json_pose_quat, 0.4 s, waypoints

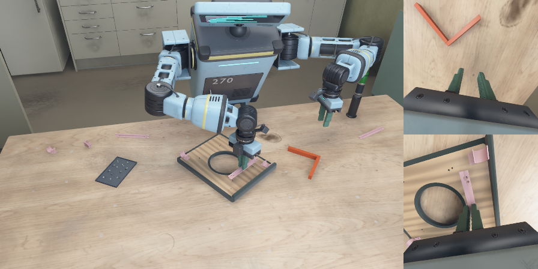R 518 -65 64, 0 0 -100, 84 54 0, 6. L 397 304 130, 0 0 -100, -100 0 0, 33. Base. Camera 1366 -363 876, -79 13 -60, 18 98 -1
{"right": {"position": [0.518, -0.065, 0.064], "rotation": [0.002, -0.478, -0.878, -0.001], "gripper": 0.006}, "left": {"position": [0.397, 0.304, 0.130], "rotation": [0.001, 0.709, -0.706, 0.001], "gripper": 0.033}, "base": [0.000, 0.000, 0.000]}

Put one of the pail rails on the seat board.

{"right": {"position": [0.519, -0.063, 0.054], "rotation": [0.003, -0.477, -0.879, -0.004], "gripper": 0.005}, "left": {"position": [0.396, 0.303, 0.131], "rotation": [0.001, 0.708, -0.706, 0.000]}}
